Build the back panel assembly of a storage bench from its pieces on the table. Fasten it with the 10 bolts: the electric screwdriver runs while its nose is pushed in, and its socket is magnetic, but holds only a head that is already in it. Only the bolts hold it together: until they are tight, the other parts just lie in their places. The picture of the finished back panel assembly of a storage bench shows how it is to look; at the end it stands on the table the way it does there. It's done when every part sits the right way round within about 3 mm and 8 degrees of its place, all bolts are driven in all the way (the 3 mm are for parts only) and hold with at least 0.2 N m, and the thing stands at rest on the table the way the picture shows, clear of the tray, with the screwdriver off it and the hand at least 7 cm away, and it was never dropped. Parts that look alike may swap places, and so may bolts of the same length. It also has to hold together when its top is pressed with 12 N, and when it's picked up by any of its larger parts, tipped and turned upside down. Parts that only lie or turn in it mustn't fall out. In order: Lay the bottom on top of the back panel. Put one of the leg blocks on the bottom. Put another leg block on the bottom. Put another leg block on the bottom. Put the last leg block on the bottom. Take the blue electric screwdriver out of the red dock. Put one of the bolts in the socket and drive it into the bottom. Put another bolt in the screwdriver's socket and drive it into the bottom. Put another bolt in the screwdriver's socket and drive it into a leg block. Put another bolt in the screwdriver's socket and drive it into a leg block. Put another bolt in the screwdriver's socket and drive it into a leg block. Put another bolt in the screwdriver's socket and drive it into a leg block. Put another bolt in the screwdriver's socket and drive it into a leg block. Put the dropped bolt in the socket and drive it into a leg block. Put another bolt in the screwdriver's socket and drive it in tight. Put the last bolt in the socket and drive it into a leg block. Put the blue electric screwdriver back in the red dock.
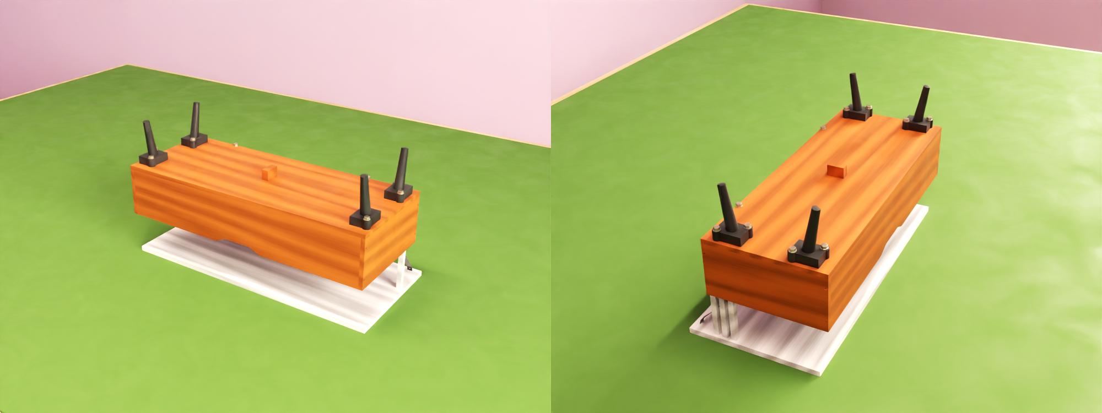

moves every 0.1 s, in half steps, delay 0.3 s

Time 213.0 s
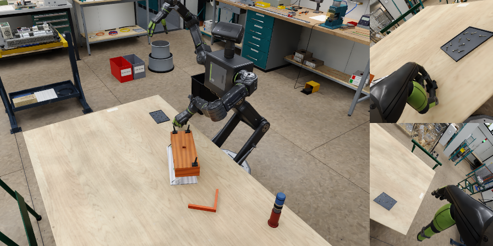C534 R456639723500600500416500446096t515488623i521606624m504606625r487607622l472604602e511635786 L493764643494598518594500535007t517469607i518438608m507455563r490457556l478459551e543691573

L503424433500480500500
L502430424500478500500
L503440423502478499500i501508496
L502442422500476500500e556460474
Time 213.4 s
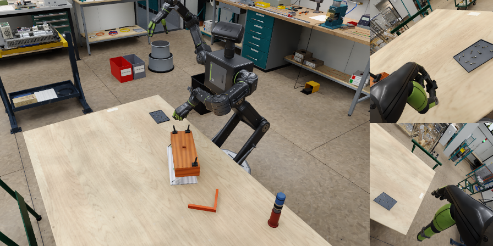C534 R456639723500600500416500446096t515488623i521606624m504606625r487607622l472604602e511635786 L493747635492598517591500543007t517469607i518439608m507455563r490457556l478459551e548681568

L503448419500476500500
L502452417500474500500
L502456417500474500500
L503460416500474500500e546478489
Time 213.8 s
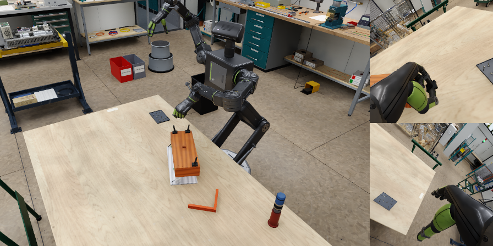C534 R456639723500600500416500446096t515488623i521606624m504606625r487607622l472604602e511635786 L493732616489598515580500560007t517469607i518439608m507455563r490457556l478459551e564670560

L503464416500474500500
L502468412500472500500
L504472410500472500500
L503474409498474501500
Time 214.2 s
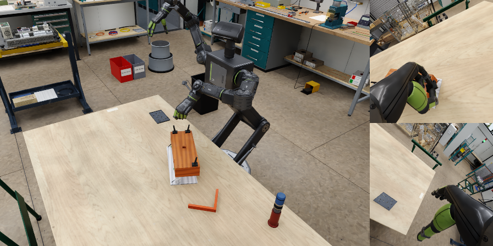C534 R456639723500600500416500446096t515488623i521606624m504606625r487607622l472604602e511635786 L493723597486598513567499574007t517469607i518439608m507455563r490457556l478459551e574666557

L506480409498474501500e529494496
L509482407500472500500
L507484408500472500500
L506490409500472500500
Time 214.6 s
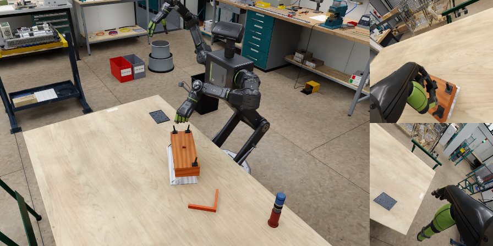C534 R456639723500600500416500446096t515488623i521606624m504606625r487607622l472604602e511635786 L493717580484598511552499585007t517469607i518439608m507455563r490457556l478459551e581666555

L504494408498472501500
L503498406498472501500
L501502410500472500500e494498502
L500506411500472500500
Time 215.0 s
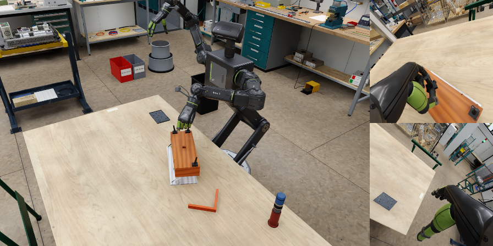C534 R456639723500600500416500446096t515488623i521606624m504606625r487607622l472604602e511635786 L495715559482598508533499594007t517469607i518439608m507455563r490457556l478459551e585666555

L498512412498472501500
L500524416498472501500
L502542422498474501500
L503558429498478501500
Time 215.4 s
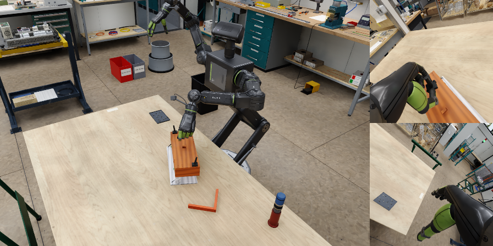C534 R456639723500600500416500446096t515488623i521606624m504606625r487607622l472604602e511635786 L495715538481598504512498599007t517469607i518439608m507455563r490457556l478459551e584666555

L501566450498484501500e478524501
L503568473498490501500
L502554489
L503538498
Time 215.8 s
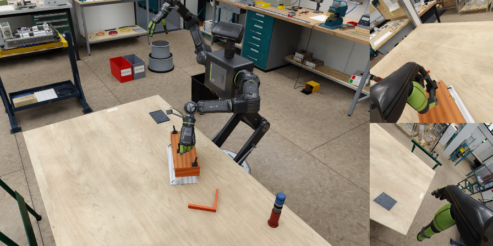C534 R456639723500600500416500446096t515488623i521606624m504606625r487607622l472604602e511635786 L495724520480598500492499600007t517469607i518439608m507455563r490457556l478459551e579671555

L503518500
hold
hold
hold
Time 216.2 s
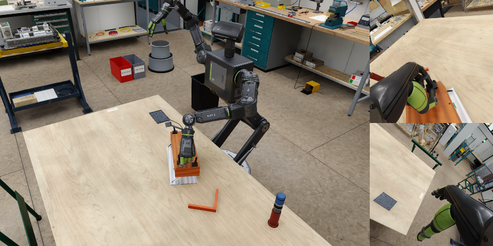C534 R456639723500600500416500446096t515488623i521606624m504606625r487607622l472604602e511635787 L495737516480598498488499599007t517469607i518439608m507455563r490457556l478459551e577676555

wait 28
L500500500
L500506500499500498500
L503512500
L503512500499502498500
L502506499
